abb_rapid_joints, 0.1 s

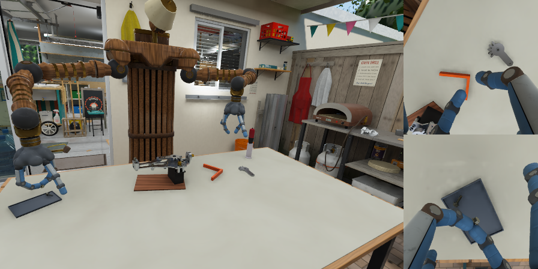R joints 71 85 -112 90 87 -65 56, 650 -543 66, 5 5 -100, 80 -60 1, 0, tips 0 -8 162, 119 0 176, 0 9 162, -116 0 177. L joints 78 94 -97 126 89 -82 -43, 523 398 239, -1 0 -100, 0 100 0, 31, tips 0 25 179, 146 0 158, 0 -25 179, -146 0 158. Torso joints 338. Base. Camera 1549 -221 540, -89 36 -27, 36 93 7
T_ROB_R: MoveAbsJ [71.3,85.4,-111.5,89.7,86.9,-65.0,56.4], vmax, fine, tool0;
T_ROB_R: g_MoveTo 0.0;
T_ROB_R: Set_thumb [0.0,-8.3,162.0];
T_ROB_R: Set_index [118.7,-0.4,176.4];
T_ROB_R: Set_middle [-0.2,8.8,162.0];
T_ROB_R: Set_ring [-115.9,0.4,176.9];
T_ROB_L: MoveAbsJ [78.2,93.9,-96.9,125.6,89.2,-82.2,-43.1], vmax, fine, tool0;
T_ROB_L: g_MoveTo 30.9;
T_ROB_L: Set_thumb [0.0,25.0,178.6];
T_ROB_L: Set_index [145.7,-0.1,157.7];
T_ROB_L: Set_middle [-0.3,-25.5,179.0];
T_ROB_L: Set_ring [-145.8,0.1,157.8];
Set_torso [337.6];
Set_base [0.0,0.0,0.0];

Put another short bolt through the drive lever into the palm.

T_ROB_R: MoveAbsJ [74.6,84.4,-109.9,96.2,86.9,-62.2,59.0], vmax, fine, tool0;
T_ROB_R: Set_thumb [0.0,-0.3,155.0];
T_ROB_R: Set_index [118.2,-0.4,176.7];
T_ROB_R: Set_middle [-0.2,-2.2,153.9];
T_ROB_L: MoveAbsJ [78.1,93.7,-97.3,125.5,88.8,-82.0,-43.1], vmax, fine, tool0;
T_ROB_L: Set_thumb [0.0,24.8,178.6];
T_ROB_L: Set_index [145.7,-0.1,157.6];
T_ROB_L: Set_middle [-0.3,-25.4,179.0];
T_ROB_L: Set_ring [-145.8,0.2,157.9];
Set_torso [341.4];
Set_base [0.0,-0.1,0.0];
